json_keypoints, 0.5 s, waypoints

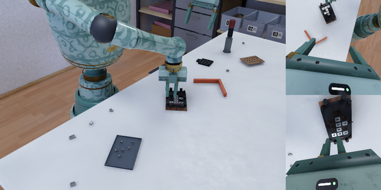R 479 26 822, 0 0 -100, 79 61 0, 21. L 412 300 1039, 0 -43 -90, -100 0 0, 110. Base. Camera 1016 -764 1446, -55 62 -55, 75 66 0
{"right": {"points": [479.5, 26.2, 941.6, 463.2, 13.6, 821.7, 495.6, 38.3, 821.6]}, "left": {"points": [411.9, 351.0, 1147.1, 347.0, 299.8, 1038.5, 477.0, 299.6, 1038.8]}, "base": [0.0, 0.0, 0.000]}

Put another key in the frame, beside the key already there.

{"right": {"points": [479.4, 21.9, 941.0, 463.1, 9.8, 821.0, 495.5, 34.6, 821.0]}, "left": {"points": [411.9, 346.6, 1148.6, 347.0, 295.9, 1039.7, 477.0, 295.7, 1040.0]}, "base": [0.0, -67.2, 0.000]}
